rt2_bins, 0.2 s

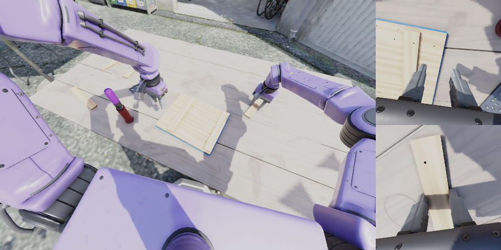R 639 -256 775, 0 0 -100, 50 87 0, 37. L 448 227 886, 0 -1 -100, 30 95 -1, 41. Base. Camera 116 15 1326, 49 11 -86, 22 -97 0

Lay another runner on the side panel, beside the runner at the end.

0 127 129 142 128 128 123 182 128 128 128 128 128 128 144 128 128 128
